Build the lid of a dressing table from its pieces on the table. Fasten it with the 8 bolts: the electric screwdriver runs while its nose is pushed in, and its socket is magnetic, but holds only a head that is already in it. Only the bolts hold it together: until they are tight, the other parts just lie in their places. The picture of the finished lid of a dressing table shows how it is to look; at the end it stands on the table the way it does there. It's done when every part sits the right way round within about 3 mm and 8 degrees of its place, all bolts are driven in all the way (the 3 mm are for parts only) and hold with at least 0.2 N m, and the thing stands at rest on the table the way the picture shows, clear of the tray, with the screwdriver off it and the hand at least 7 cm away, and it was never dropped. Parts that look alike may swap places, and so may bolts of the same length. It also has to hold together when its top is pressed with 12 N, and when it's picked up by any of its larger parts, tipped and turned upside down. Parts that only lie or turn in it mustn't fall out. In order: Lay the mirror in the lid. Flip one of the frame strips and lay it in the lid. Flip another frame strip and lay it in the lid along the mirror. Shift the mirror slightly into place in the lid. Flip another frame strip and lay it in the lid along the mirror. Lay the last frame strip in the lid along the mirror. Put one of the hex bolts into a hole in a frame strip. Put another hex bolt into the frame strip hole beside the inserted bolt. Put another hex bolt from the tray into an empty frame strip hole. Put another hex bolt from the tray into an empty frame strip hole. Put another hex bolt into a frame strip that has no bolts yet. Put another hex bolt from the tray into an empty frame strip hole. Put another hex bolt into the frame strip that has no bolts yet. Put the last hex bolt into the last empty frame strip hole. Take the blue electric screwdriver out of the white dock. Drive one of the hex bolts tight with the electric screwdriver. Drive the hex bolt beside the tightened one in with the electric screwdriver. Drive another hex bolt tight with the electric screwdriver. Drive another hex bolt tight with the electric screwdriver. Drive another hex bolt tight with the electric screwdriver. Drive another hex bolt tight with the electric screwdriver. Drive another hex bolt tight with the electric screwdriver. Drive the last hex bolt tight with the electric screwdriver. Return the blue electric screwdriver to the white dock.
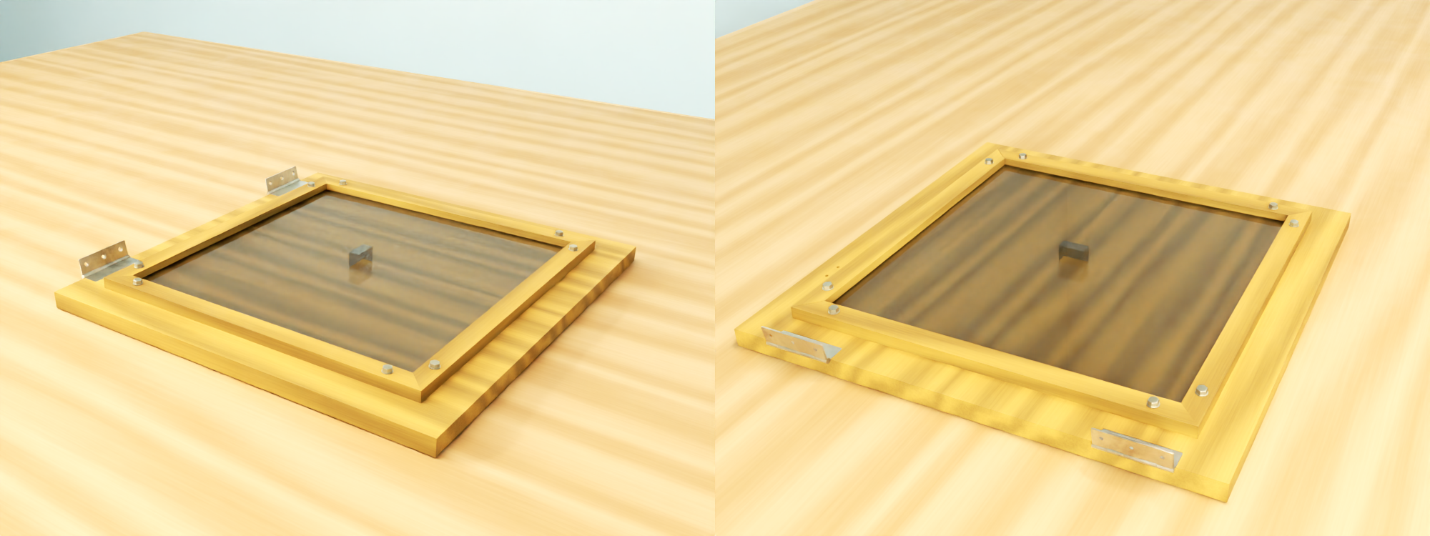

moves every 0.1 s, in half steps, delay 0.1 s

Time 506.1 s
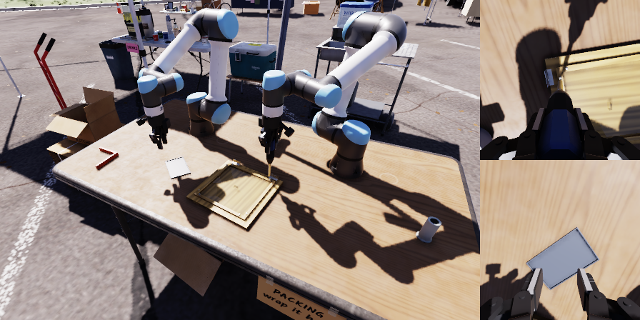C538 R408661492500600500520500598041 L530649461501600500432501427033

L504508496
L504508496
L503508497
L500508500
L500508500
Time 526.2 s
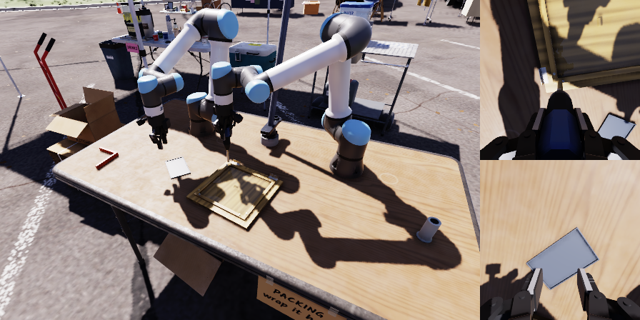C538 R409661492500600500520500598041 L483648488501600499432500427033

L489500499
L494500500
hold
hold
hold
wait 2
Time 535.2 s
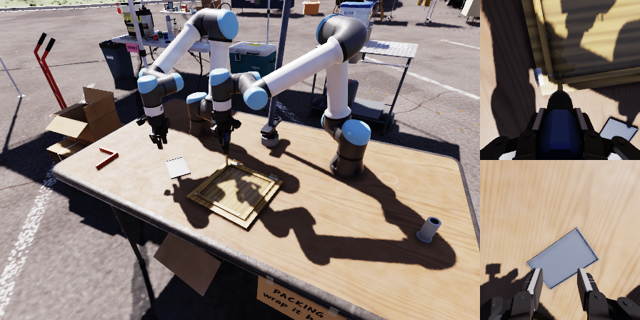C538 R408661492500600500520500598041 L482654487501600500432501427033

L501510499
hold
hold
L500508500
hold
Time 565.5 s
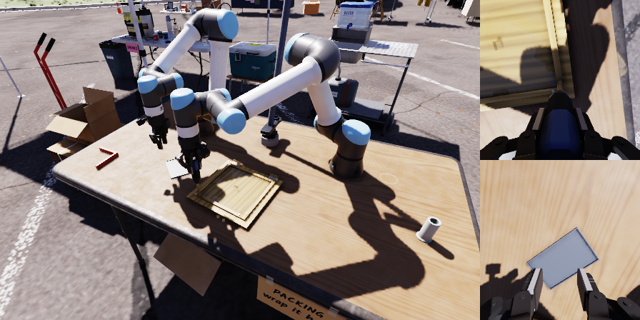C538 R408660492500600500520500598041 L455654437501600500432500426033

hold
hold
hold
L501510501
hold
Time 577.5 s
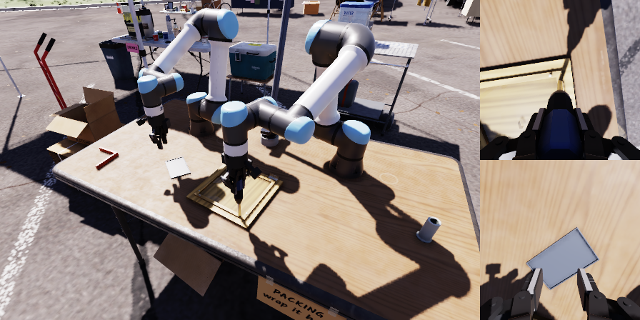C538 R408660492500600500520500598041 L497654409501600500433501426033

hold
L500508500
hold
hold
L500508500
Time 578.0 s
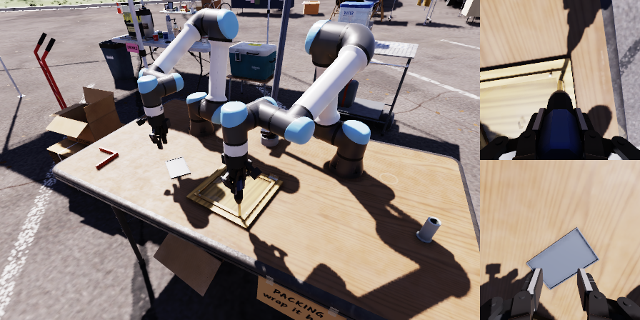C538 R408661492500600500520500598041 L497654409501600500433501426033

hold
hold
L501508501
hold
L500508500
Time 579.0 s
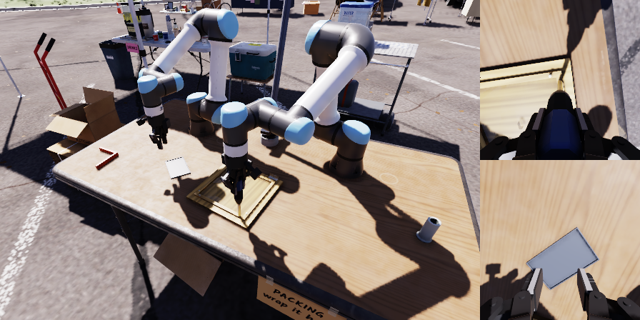C538 R408661492500600500520500598041 L497654409501600500433501426033

L501508501
hold
L500508500
hold
hold
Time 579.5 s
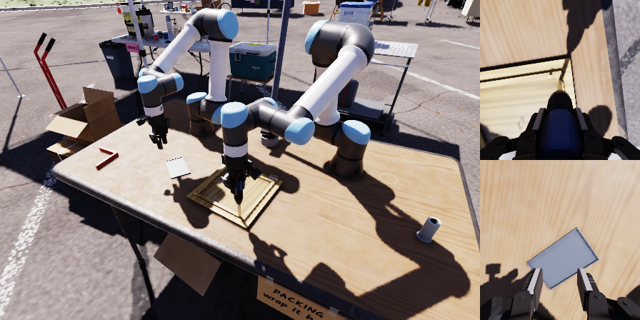C538 R408661492500600500520500598041 L497654409501600500433501426033

hold
L500508500
hold
hold
L501508501
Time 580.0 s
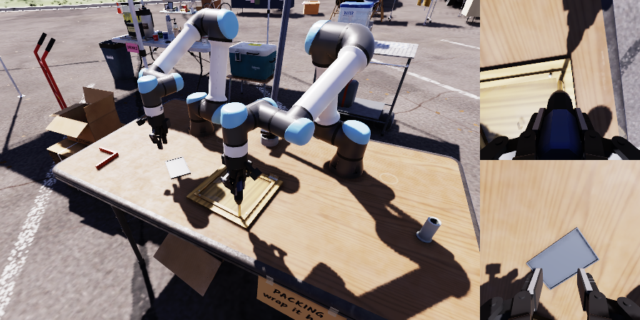C538 R408660492500600500520500598041 L497655409501600500433501426033

hold
hold
L500510500
hold
hold
hold
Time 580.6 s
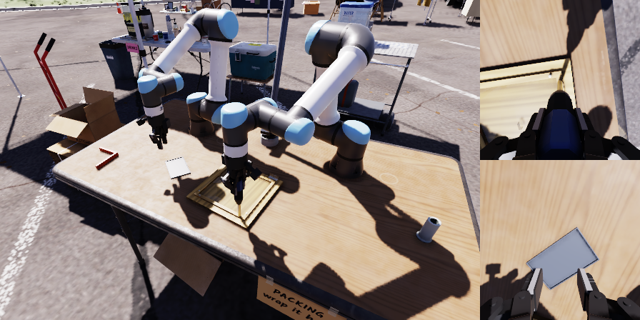C538 R408660492500600500520500598041 L497655409501600500433501426033

L501508501
hold
hold
L500508500
hold
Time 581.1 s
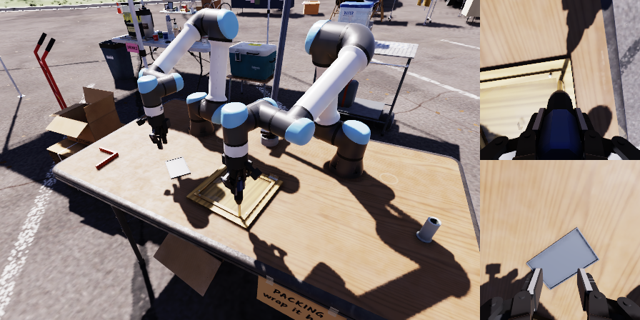C538 R408660492500600500520500598041 L497655409501600500433501426033

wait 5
L500506500
L501498501
L504486502
L510472505
L518460508500500500500
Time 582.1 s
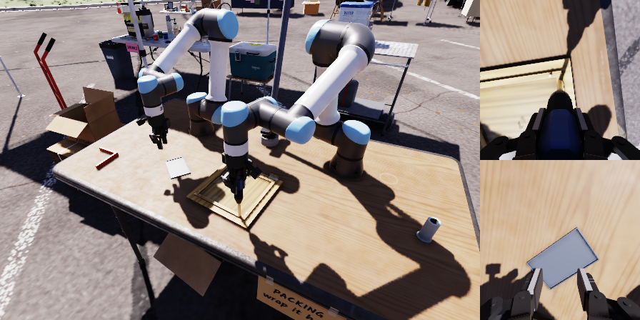C538 R408661492500600500520500598041 L497653409501600500433500426033

L521470508
L522488507
L517500504
L510498502
L505500503
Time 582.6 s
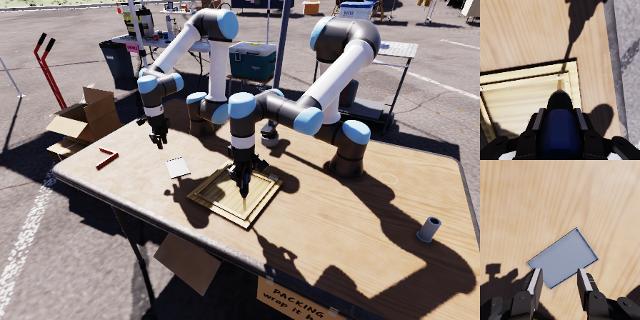C538 R408661492500600500520500598041 L502648411500600499433500426033

L501500501
hold
hold
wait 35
L503504497
L506508497
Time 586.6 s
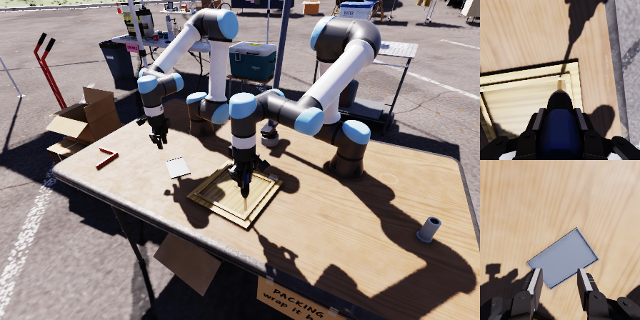C538 R408661492500600500520500598041 L503649411501600500433500426033

L506510497
L503508497
L502508496
L501508499
L500510500
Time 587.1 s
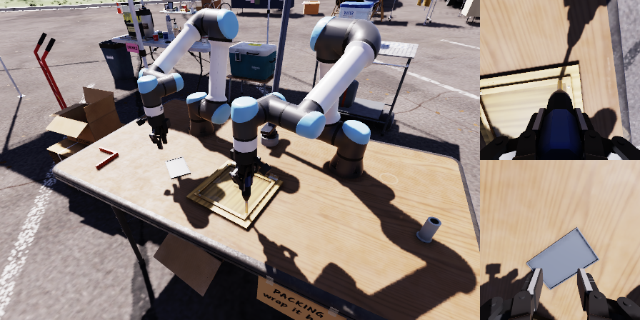C538 R408661492500600500520500598041 L504651411501600500433500426033

L500510500
L500510500
hold
hold
hold
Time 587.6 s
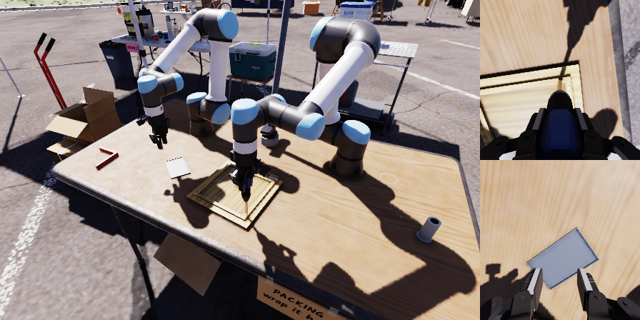C538 R408660492500600500520500598041 L504652411500600500433500426033

L503508500
hold
L501508499
hold
hold
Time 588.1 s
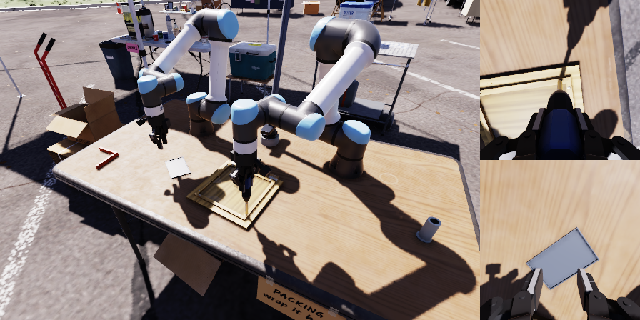C538 R408661492500600500520500598041 L504653411501600500433500426033

L500508500
hold
hold
hold
L500508500
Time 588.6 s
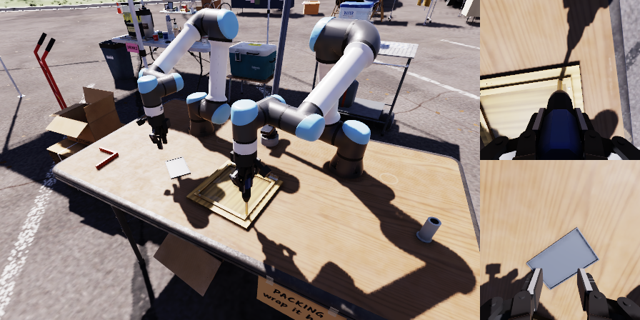C538 R408661492500600500520500598041 L504653411501600500433501426033

hold
hold
L501508501
hold
hold
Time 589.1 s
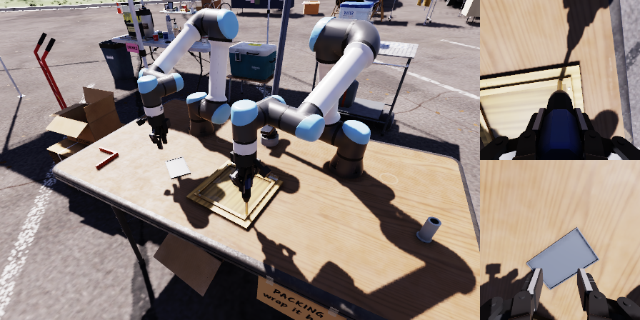C538 R408661492500600500520500598041 L504653411501600500433500426033

hold
L500508500
hold
hold
hold
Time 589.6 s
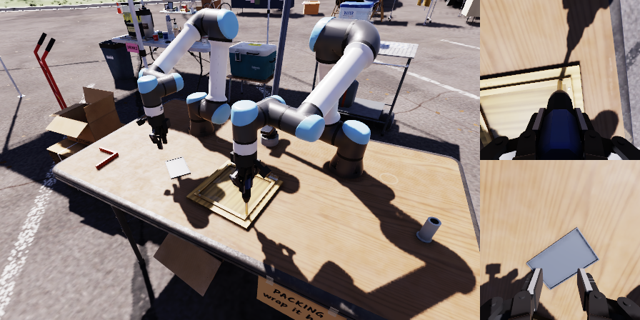C538 R408661492500600500520500598041 L504654411501600500433500426033

L500508500
hold
hold
L500508500
hold
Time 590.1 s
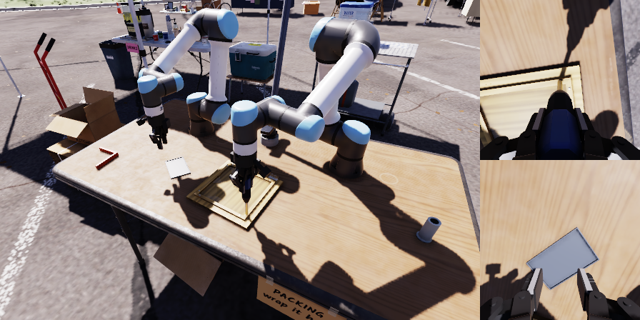C538 R408661492500600500520500598041 L504654411501600500433501426033

hold
hold
hold
L501508501
hold
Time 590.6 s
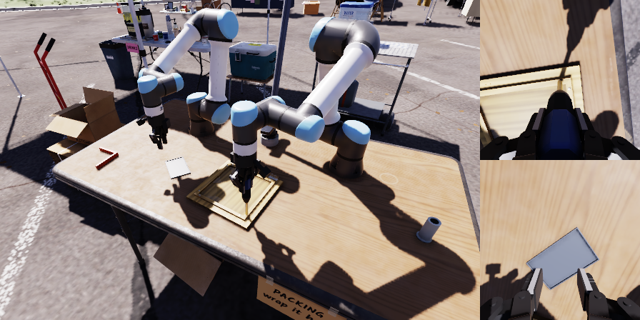C538 R408661492500600500520500598041 L504654411501600500433501426033

hold
L500508500
hold
hold
hold
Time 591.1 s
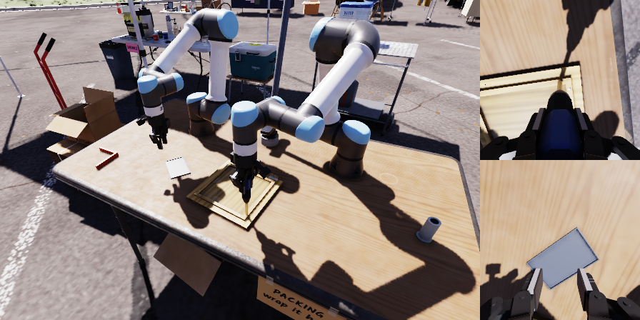C538 R408660492500600500520500598041 L504654411501600500433500426033

hold
hold
L500508500
hold
hold
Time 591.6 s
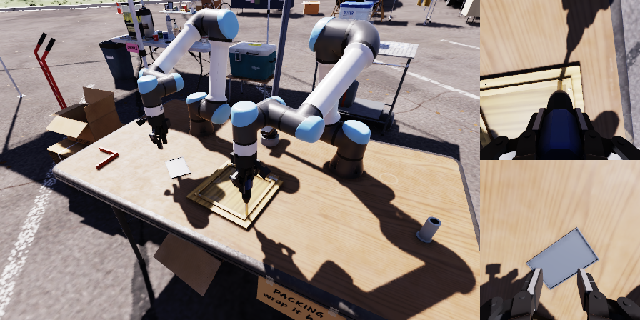C538 R408661492500600500520500598041 L504654411501600500433500426033

hold
L500508500
hold
hold
hold
hold
hold
L500508500
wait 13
L501494501
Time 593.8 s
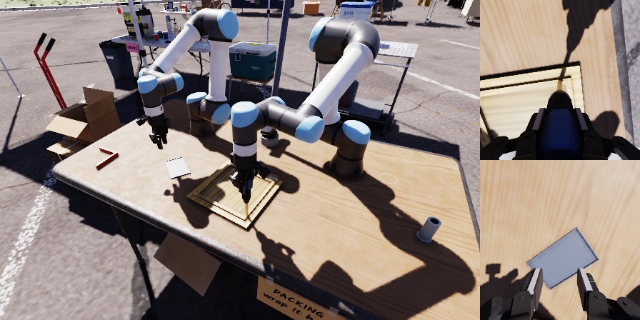C538 R408660492500600500520500598041 L504655410501600500433501426033

L501478501
L503456500
L507434499
L530428495
L556432490
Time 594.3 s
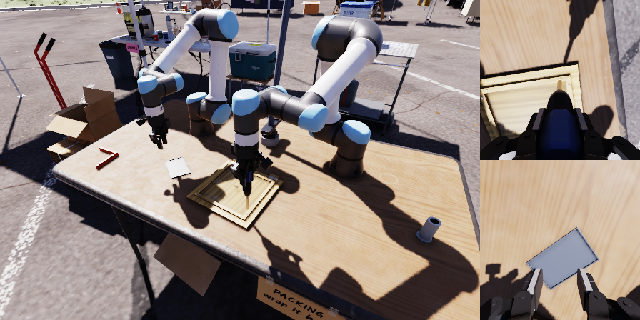C538 R409661492500600500520500598041 L506644410500600499432500426033

L579454486
L593476484
L599488484
L601488484
L601488484499498499500
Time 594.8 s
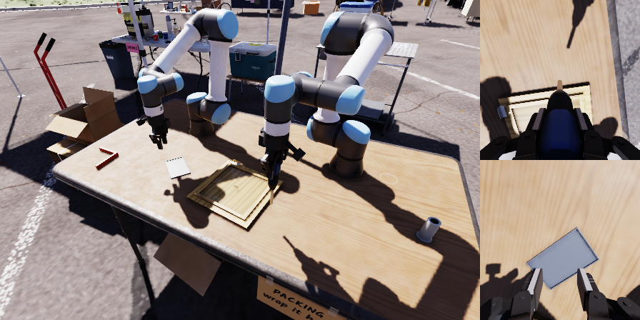C538 R408661492500600500520500598041 L530635407500600500432500426033

L601488484
L601488484
L601488484
L600488483
L600486483501498499500
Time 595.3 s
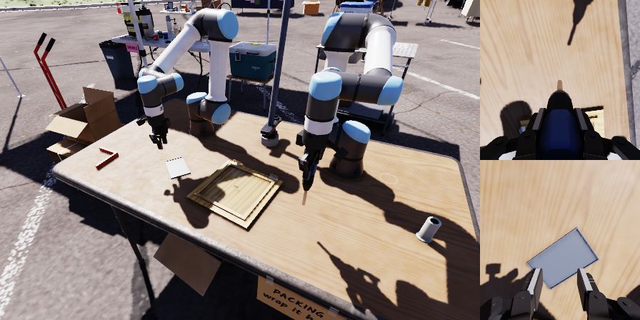C538 R408661492500600500520500598041 L558632402500600499433499426033

L602486482
L602488482499498499500
L600490483
L600488483
L601488484
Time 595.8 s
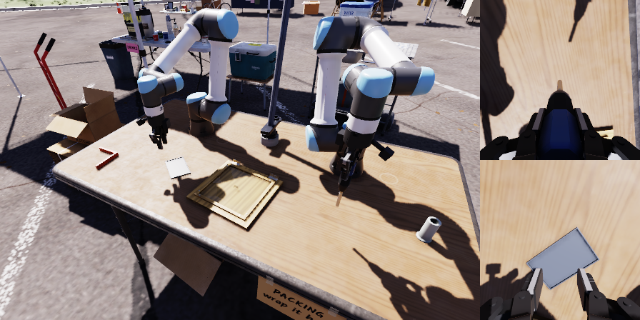C538 R408661492500600500520500598041 L585629398499600499434499425033

L601488484
L601488484500498497500
L600488483
L602488482
L602488482
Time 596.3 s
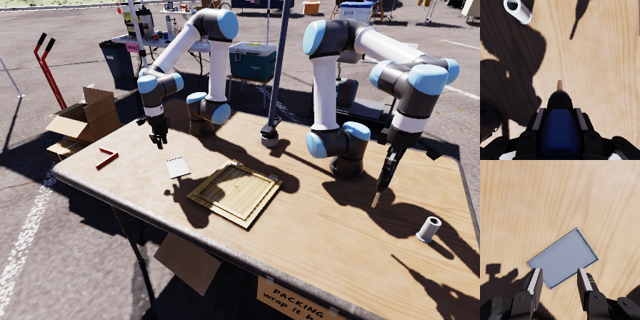C538 R408661492500600500520500598041 L613626393499600499435499424033

L603488483
L601486484500498500500
L603488483
L601490484
L599496484
